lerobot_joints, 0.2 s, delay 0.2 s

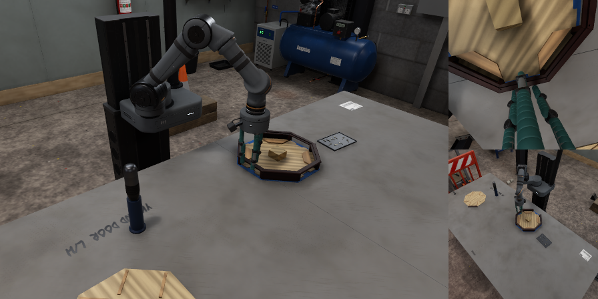R joints 36 -72 33 102 -14 52 -98, 491 127 45, 0 0 -100, 87 50 0, 44. Torso joints 641. Base. Camera 1183 -637 715, -63 58 -52, 66 75 4
{"j1.pos": 36.1, "j2.pos": -71.9, "j3.pos": 32.8, "j4.pos": 102.2, "j5.pos": -13.6, "j6.pos": 52.4, "j7.pos": -97.9, "grip.pos": 34, "t1.pos": 640.8, "forward.pos": 0.0, "left.pos": 0.0, "turn_left.pos": 0.0}

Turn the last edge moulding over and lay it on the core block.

{"j1.pos": 35.5, "j2.pos": -71.4, "j3.pos": 31.5, "j4.pos": 101.8, "j5.pos": -14.2, "j6.pos": 54.3, "j7.pos": -98.4, "grip.pos": 38, "t1.pos": 640.9, "forward.pos": 0.0, "left.pos": 0.0, "turn_left.pos": 0.0}
